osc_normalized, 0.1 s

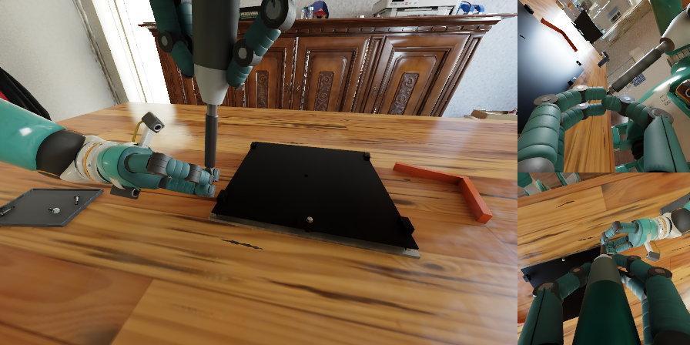R 386 20 996, 6 19 -98, 45 87 19, 24, tips 0 -22 145, 12 19 146, -12 19 146. L 387 38 868, -30 -95 -3, -66 18 73, 0, tips 0 6 129, 12 -5 130, -12 -4 130. Base. Camera 194 -6 1003, 84 -6 -54, -7 -100 0

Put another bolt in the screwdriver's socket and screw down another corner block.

[0.000, 0.011, 0.000, -0.009, 0.025, -0.104, 0.86, 0.000, 0.000, 0.000, 0.000, 0.000, 0.000, 0.000, 0.000, 0.000, 0.000, 0.000, 0.000, 0.000, 0.000, 0.000, 1.00, 0.000, 0.000, 0.000, 0.000, 0.000, 0.000, 0.000, 0.000, 0.000, 0.000, 0.000, 0.000]
